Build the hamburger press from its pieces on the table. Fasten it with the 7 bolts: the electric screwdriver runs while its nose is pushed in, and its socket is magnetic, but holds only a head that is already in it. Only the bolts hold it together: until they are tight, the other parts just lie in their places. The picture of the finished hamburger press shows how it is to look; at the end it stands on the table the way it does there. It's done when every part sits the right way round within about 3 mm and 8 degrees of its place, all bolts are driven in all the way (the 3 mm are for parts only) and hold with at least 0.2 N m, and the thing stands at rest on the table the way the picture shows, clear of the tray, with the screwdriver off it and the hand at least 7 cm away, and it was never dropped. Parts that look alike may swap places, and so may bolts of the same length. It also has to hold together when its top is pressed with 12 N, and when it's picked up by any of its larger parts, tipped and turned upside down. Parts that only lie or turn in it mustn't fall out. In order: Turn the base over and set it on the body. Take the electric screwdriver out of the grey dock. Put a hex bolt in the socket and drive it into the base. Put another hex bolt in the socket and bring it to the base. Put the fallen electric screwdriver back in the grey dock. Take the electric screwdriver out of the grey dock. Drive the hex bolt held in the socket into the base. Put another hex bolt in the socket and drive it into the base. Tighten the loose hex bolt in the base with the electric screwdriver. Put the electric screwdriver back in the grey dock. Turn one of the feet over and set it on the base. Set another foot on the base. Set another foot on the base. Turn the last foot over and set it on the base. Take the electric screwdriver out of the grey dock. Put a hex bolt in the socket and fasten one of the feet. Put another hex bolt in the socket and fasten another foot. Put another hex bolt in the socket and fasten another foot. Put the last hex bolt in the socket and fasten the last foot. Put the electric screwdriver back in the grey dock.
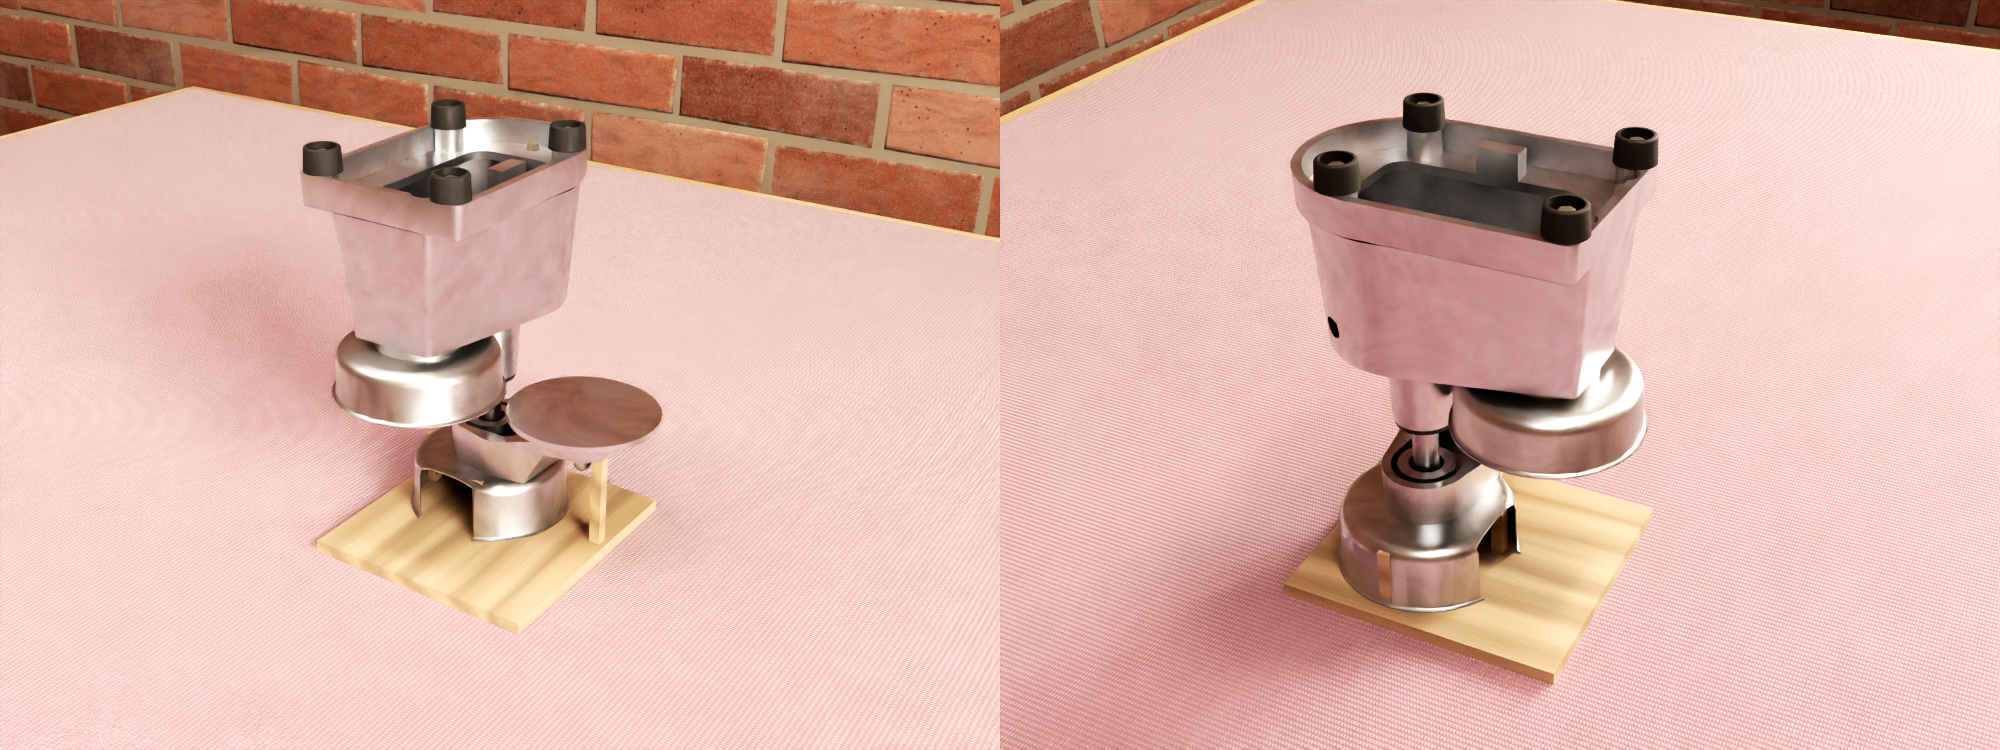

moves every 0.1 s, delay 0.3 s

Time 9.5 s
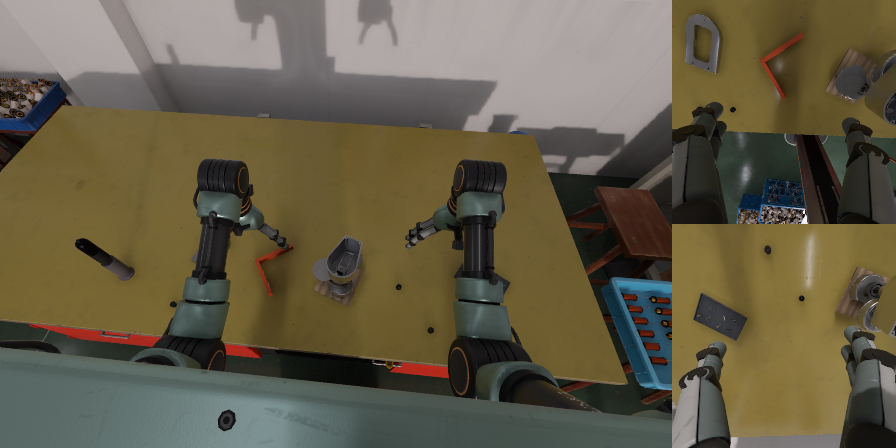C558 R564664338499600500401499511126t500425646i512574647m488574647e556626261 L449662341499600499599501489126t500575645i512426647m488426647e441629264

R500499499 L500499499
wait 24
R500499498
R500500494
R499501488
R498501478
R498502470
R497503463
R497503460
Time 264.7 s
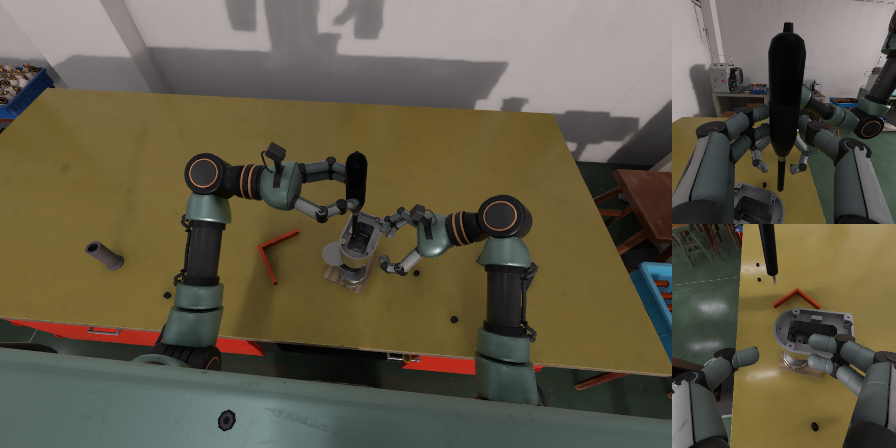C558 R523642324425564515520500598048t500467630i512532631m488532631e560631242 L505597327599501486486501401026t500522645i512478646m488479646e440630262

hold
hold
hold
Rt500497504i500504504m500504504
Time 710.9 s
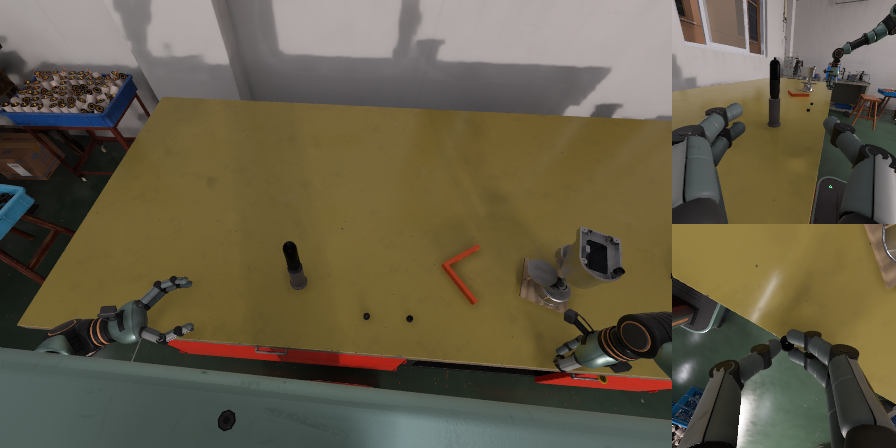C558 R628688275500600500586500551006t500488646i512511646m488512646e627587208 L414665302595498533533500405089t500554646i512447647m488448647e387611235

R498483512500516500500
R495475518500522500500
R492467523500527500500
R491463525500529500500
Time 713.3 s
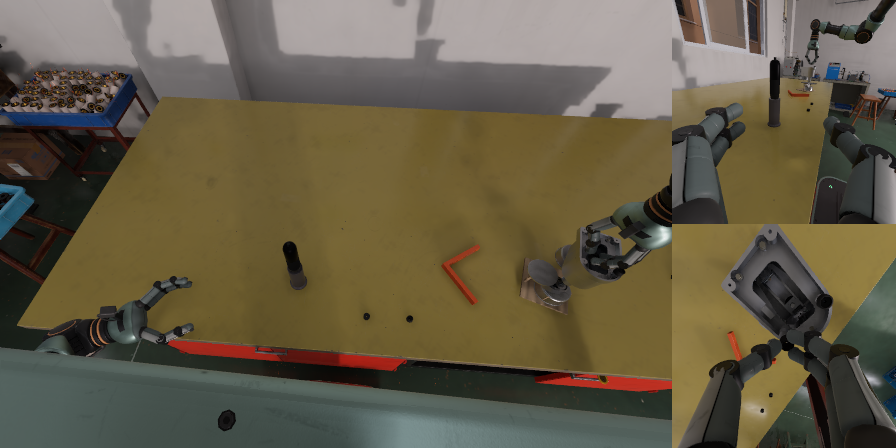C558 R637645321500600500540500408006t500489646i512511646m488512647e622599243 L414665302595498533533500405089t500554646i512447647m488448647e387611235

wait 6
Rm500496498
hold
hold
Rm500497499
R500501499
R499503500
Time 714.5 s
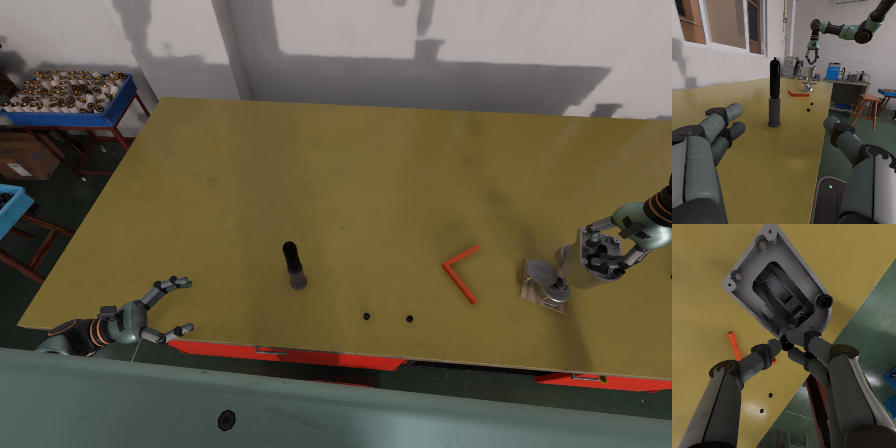C558 R637645321500600500540500408006t500489646i512511646m488512647e622599243 L414665302595498533533500405089t500554646i512447647m488448647e387611235

R498505500
R498507500
R498508500i500497499
R499507500
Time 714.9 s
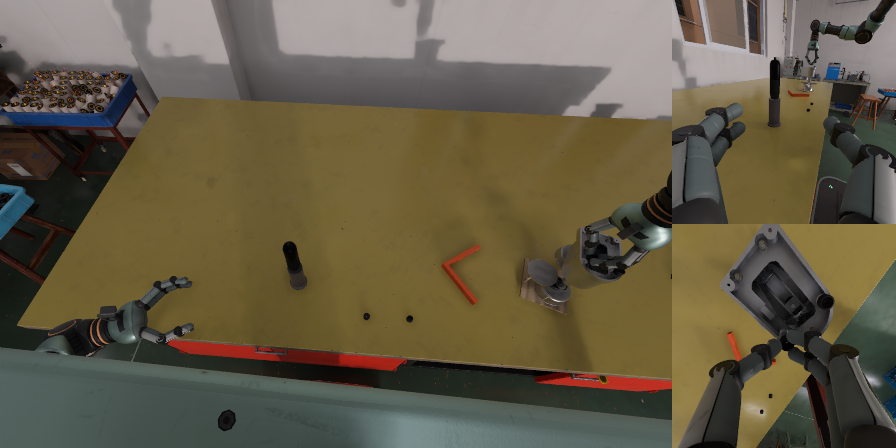C558 R637646322500600500540500408006t500489646i512511646m488512647e622599244 L414665302595498533533500405089t500554646i512447647m488448647e387611235

R499504499
R499502499
R499501499
R500500499
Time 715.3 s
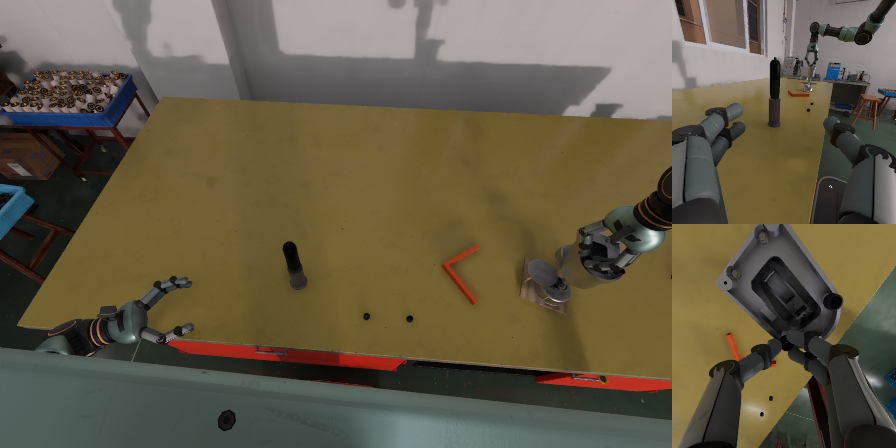C558 R637649322500600500540500408006t500489646i512511646m488512647e620601244 L414665302595498533533500405089t500554646i512447647m488448647e387611235

hold
hold
hold
hold
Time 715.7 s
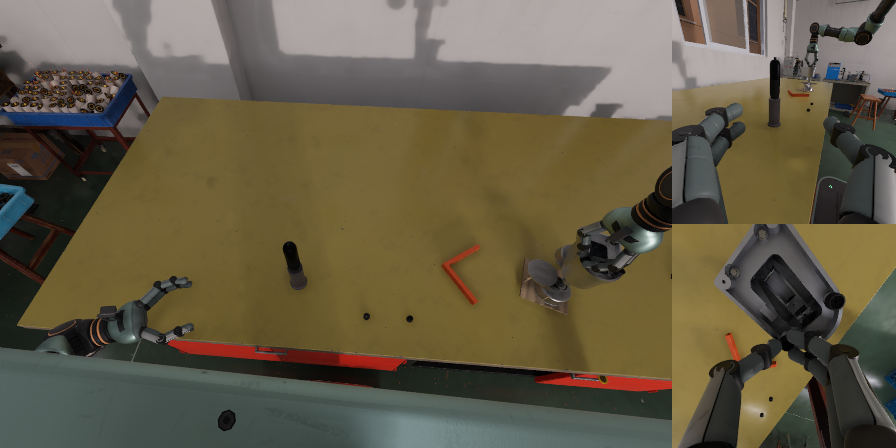C558 R636649322500600500540500408006t500489646i512511646m488512647e620601244 L414666302595498533533500405089t500554646i512447647m488448647e387611235

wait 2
Rm500496498
hold
R500499499
hold
Rm500497499
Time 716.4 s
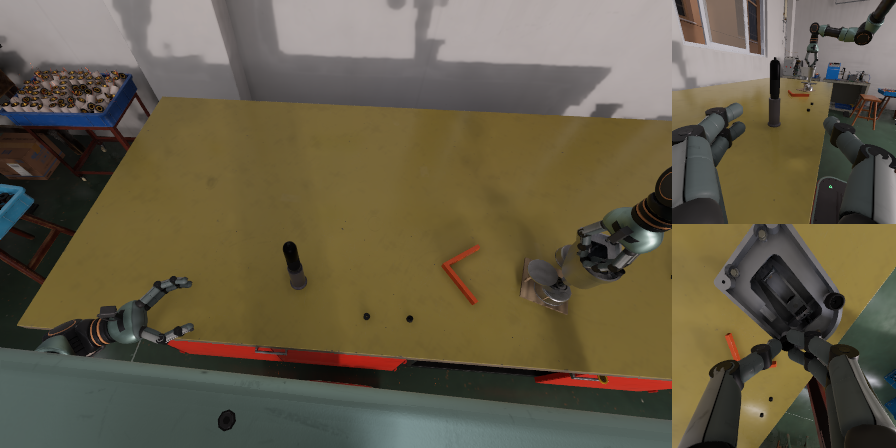C558 R637649322500600500540500408006t500489646i512511646m488512646e620601244 L414665302595498533533500405089t500554646i512447647m488448647e387611235

hold
hold
hold
hold
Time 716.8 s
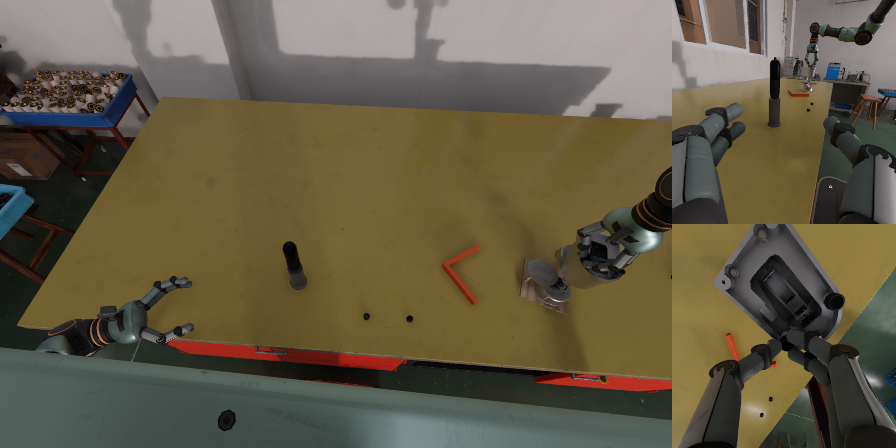C558 R636649322500600500540500408006t500489646i512511646m488512646e620601244 L414665302595498533533500405089t500554646i512447647m488448647e387611235

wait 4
Rt500503499i500498499m500498499
Rt500501500i500499500m500499500
Rt500499500i500501500m500501500
Rt500497500i500503500m500502500
Rt500496500i500504500m500504500
Rt500494500i500506500m500506500
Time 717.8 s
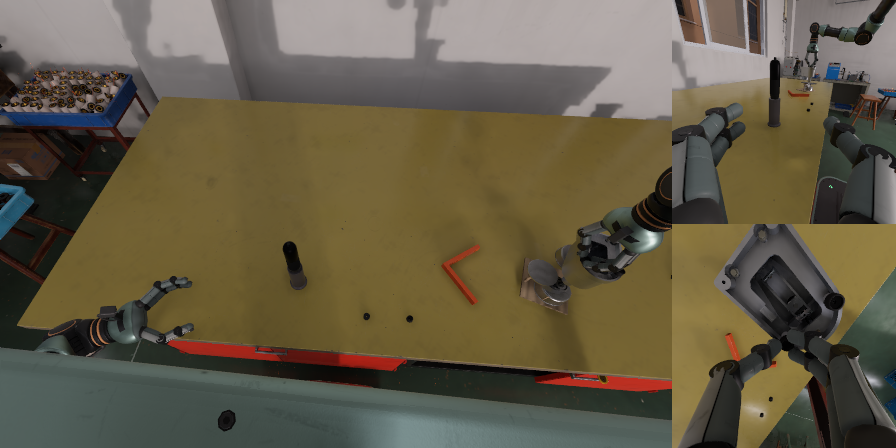C558 R637649322500600500540500408007t500488646i512512647m488512647e620601244 L414665302595498533533500405089t500554646i512447647m488448647e387611235

Rt500494500i500506500m500507500
Ri500504500m500504500
hold
hold
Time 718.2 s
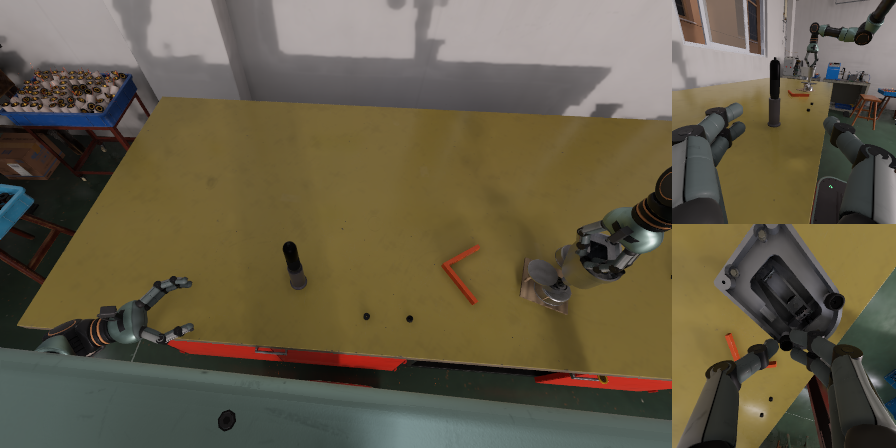C558 R636649322500600500540500408016t500483646i512516647m488516647e620601244 L414665302595498533533500405089t500554646i512447647m488448647e387611235

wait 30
R499498499
R499496499
R500492499
R500488499
R500485499
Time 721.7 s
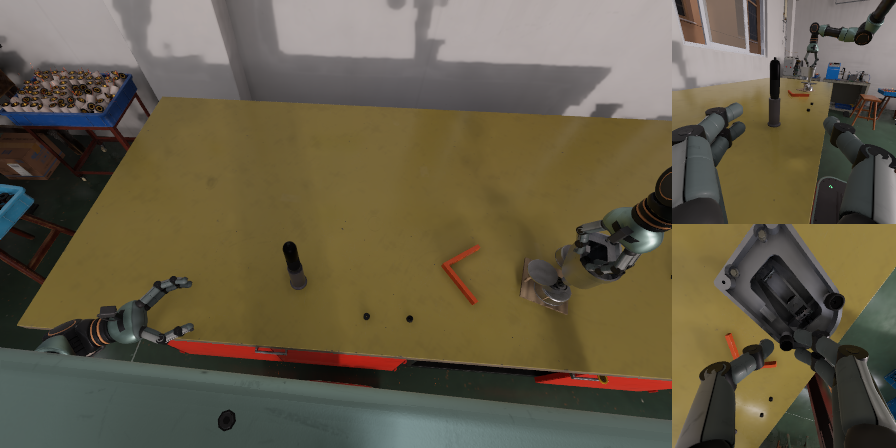C558 R636649322500600500540500408022t500480646i512519647m488519647e620601244 L414665302595498533533500405089t500554646i512447647m488448647e387611235

R500484499
R500486499
R500491499
R500495499
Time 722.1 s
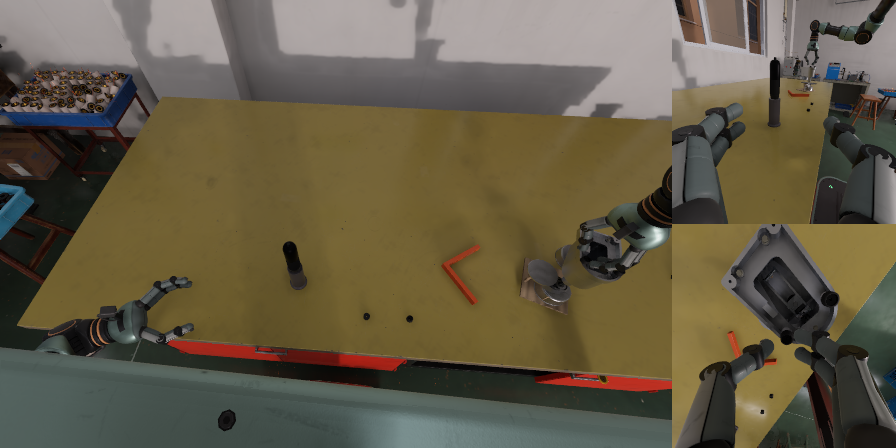C558 R636644322500600500540500408022t500480646i512519647m488519647e622599244 L414665302595498533533500405089t500554646i512447647m488448647e387611235

hold
hold
hold
hold
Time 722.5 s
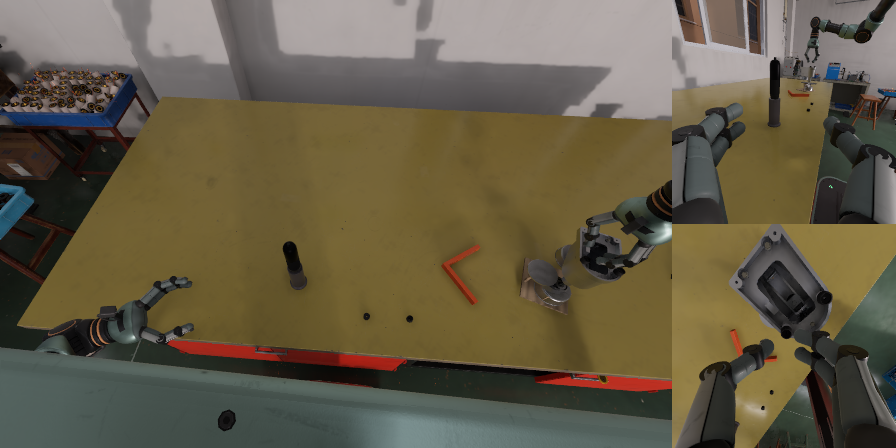C558 R636641322500600500540500408022t500480646i512519647m488519647e623598244 L414665302595498533533500405089t500554646i512447647m488448647e387611235

B500502500
R500499499 B500511500
B500526500
B500541500
B500550500
B501549500
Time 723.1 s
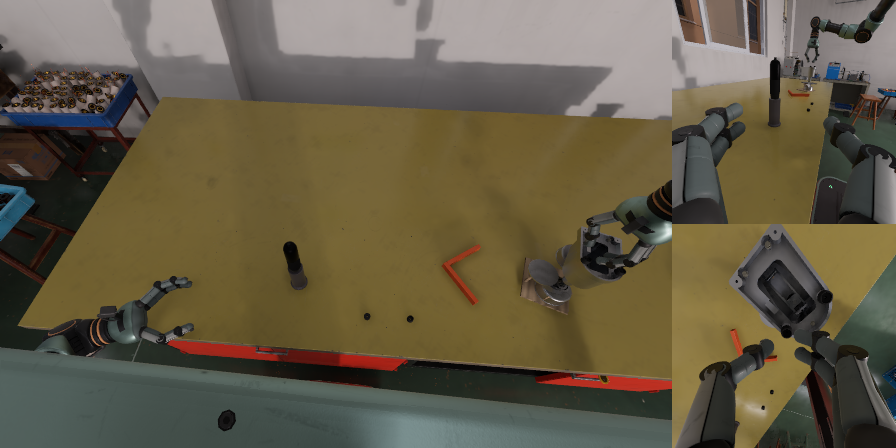C558 R636642322500600500540500408022t500480646i512519647m488519647e619598245 L413665302595499533533501405089t500554646i512447647m488448647e383611235

B501540500
B500523499
hold
hold
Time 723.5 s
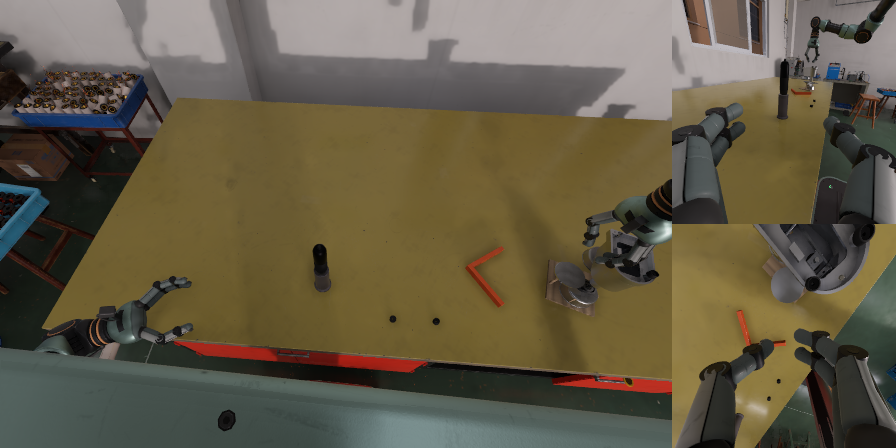C558 R637640322501600500540500408022t500480646i512519647m488519647e626598244 L415666302594497533533500405089t500554646i512447647m488448647e390611235

R506502498
hold
hold
hold
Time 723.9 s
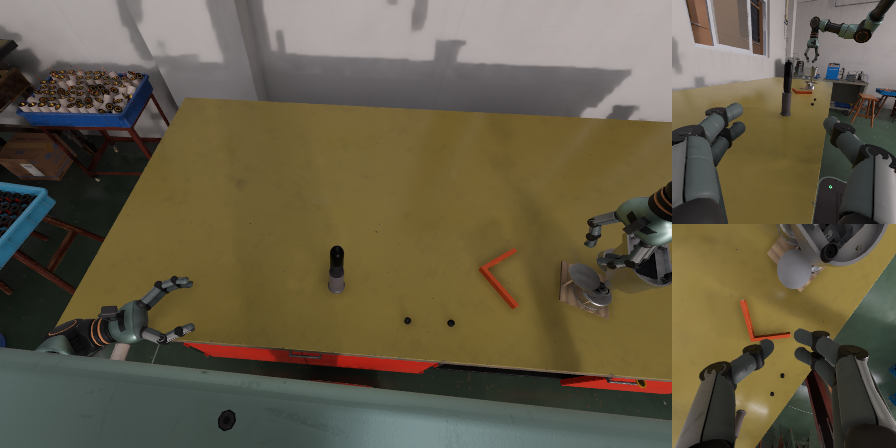C558 R637642322500600500540500408022t500480646i512519647m488519647e622598244 L414665302595498532533501405089t500554646i512447647m488448647e386611235

hold
hold
hold
hold
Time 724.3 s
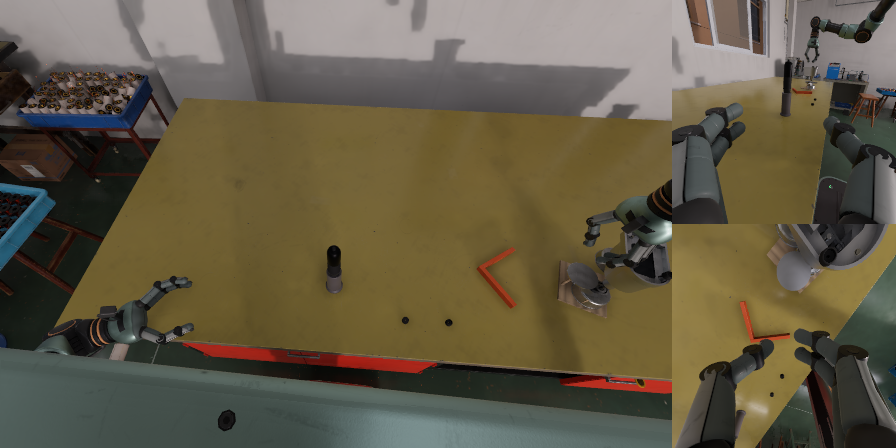C558 R637641322501600500540500408022t500480646i512519647m488519647e623598244 L414666302594498533533500405089t500554646i512447647m488448647e387611235

hold
hold
R497500498500499500500
R493504496500497500500
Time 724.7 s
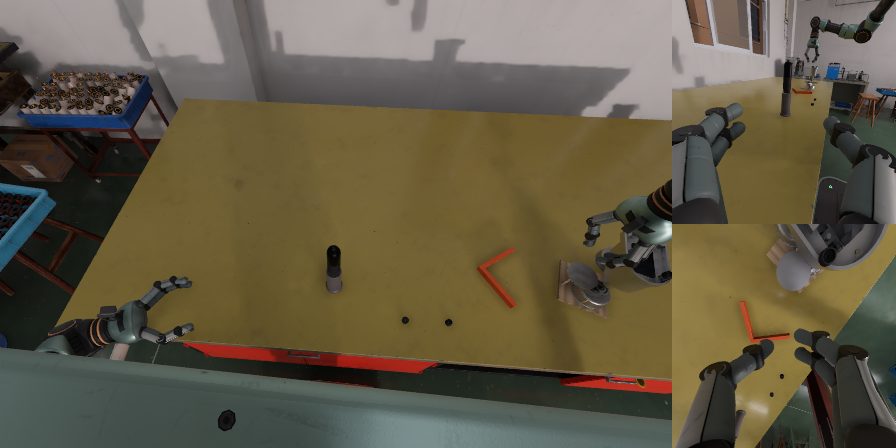C558 R636641322500600500540500408022t500480646i512519647m488519647e622598244 L413665302595498533533500405089t500554646i512447647m488448647e386611235

R486509494500495500500t500499500i500501500
R478515490500492500500
R470520487500489500500
R463524484500487500500
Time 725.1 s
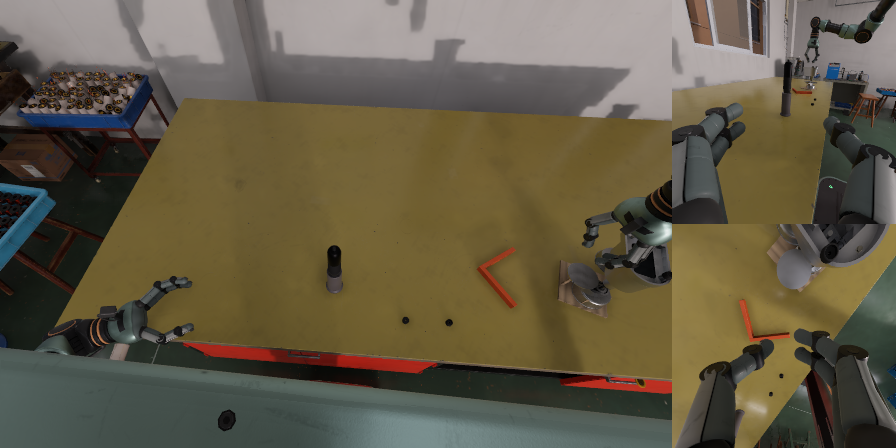C558 R634643321500600500542500409022t500480646i512519647m488519647e622599243 L414665302595498533533500405089t500554646i512447647m488448647e387611235

R460527483500485500500
R461528484500485501500
R459529483500485501500
R461527483500485500500
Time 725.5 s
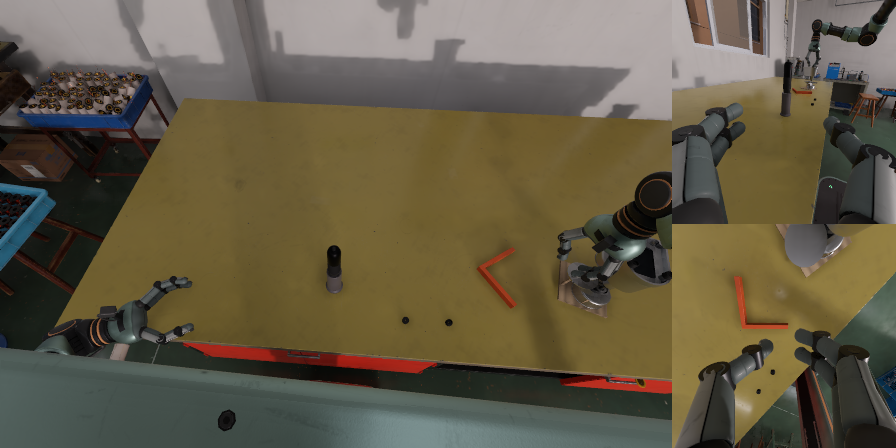C558 R622651316501600500556500417023t500479646i512520647m488519647e618605236 L414665302595498533533500405089t500554646i512447647m488448647e387611235

R460528483500485500500
R461527484500485500500
R461527483500485500500
R461527483500485500500
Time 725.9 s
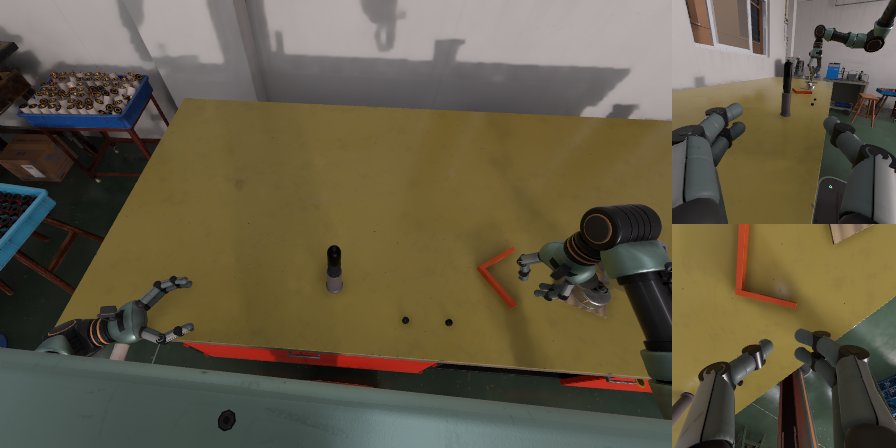C558 R605664309501600500573500432023t500479646i512520647m488519647e606616229 L414665302595498533533500405089t500554646i512447647m488448647e387611235

R461527482500485501500
R460527482500485501500
R463526483500486500500
R467523486500488500500
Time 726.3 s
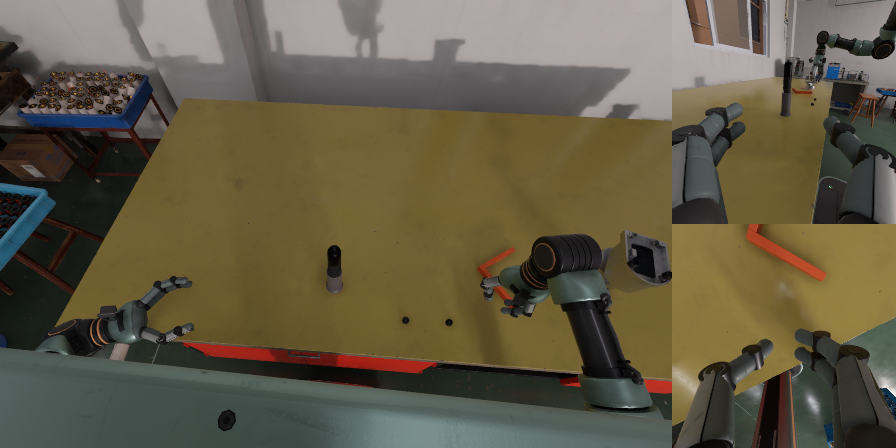C558 R589675303500600500586500449023t500479646i512520647m488519647e588626223 L414666302595498533533500405089t500554646i512447647m488448647e387611235

R474518488500490500500
R482512491500493500500
R490507494500496500500
hold
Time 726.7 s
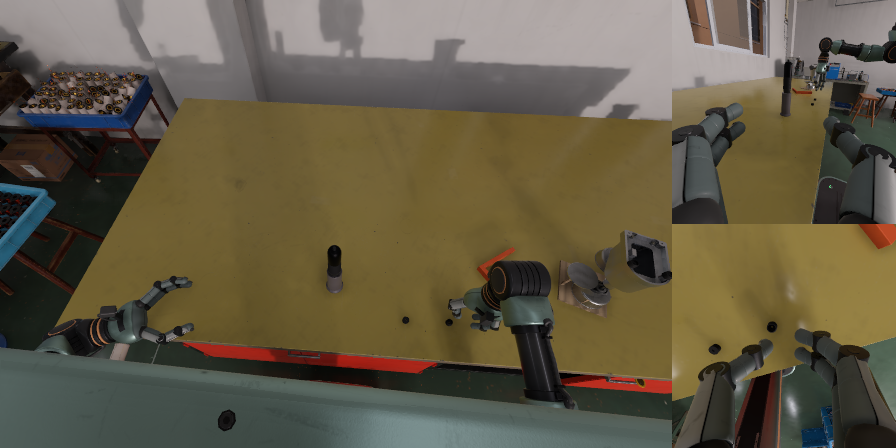C558 R574685297500600500594500466024t500479646i512520647m488519647e570630217 L414666302594498533533500405089t500554646i512447647m488448647e387611235

hold
R501500499
hold
hold
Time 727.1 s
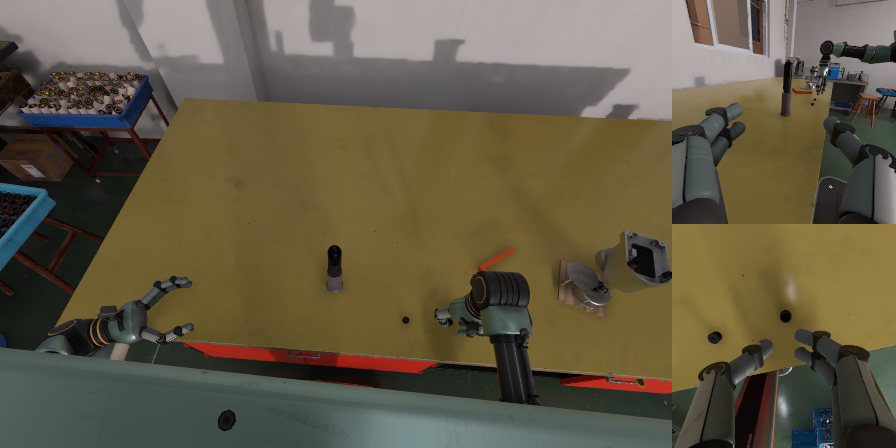C558 R570688295500600500596500471024t500479646i512520647m488519647e565631216 L414666302595498533533500405089t500554646i512447647m488448647e387611235

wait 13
R501501500
R502503502
R503507505
R504512508
R504515509
